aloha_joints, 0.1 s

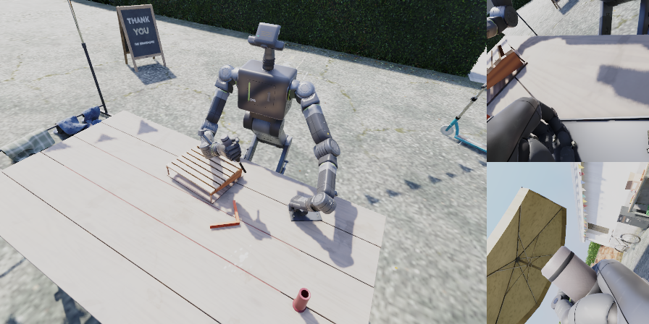R joints 38 7 -33 82 138 -41 8, 492 90 326, -42 75 51, 90 42 12, 0, tips 35 64 102, 20 35 72, 6 33 72, -8 29 68, -21 28 67. L joints 53 39 -36 43 85 -107 -122, 469 381 -3, -2 -5 -100, 45 89 -6, 0, tips 18 -40 105, 20 -54 106, 6 -45 63, -10 -43 56, -22 -42 51. Torso joints 270. Base. Camera 1292 431 948, -70 -29 -65, -42 90 5
[0.931, 0.673, -0.622, 0.750, 1.475, -1.866, -2.130, 0.00, 0.018, -0.040, 0.105, 0.020, -0.054, 0.106, 0.006, -0.045, 0.063, -0.010, -0.043, 0.056, -0.022, -0.042, 0.051, 0.666, 0.115, -0.584, 1.428, 2.412, -0.711, 0.140, 0.00, 0.035, 0.064, 0.102, 0.020, 0.035, 0.072, 0.006, 0.033, 0.072, -0.008, 0.029, 0.068, -0.021, 0.028, 0.067, 0.270, 0.000, 0.000, 0.000]

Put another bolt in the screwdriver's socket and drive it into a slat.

[0.926, 0.676, -0.620, 0.759, 1.476, -1.866, -2.126, 0.00, 0.018, -0.044, 0.103, 0.020, -0.050, 0.105, 0.006, -0.045, 0.063, -0.010, -0.042, 0.056, -0.021, -0.041, 0.051, 0.670, 0.117, -0.587, 1.430, 2.409, -0.708, 0.143, 0.00, 0.034, 0.066, 0.102, 0.022, 0.045, 0.055, 0.006, 0.042, 0.058, -0.010, 0.043, 0.051, -0.021, 0.039, 0.046, 0.270, 0.000, 0.000, 0.000]
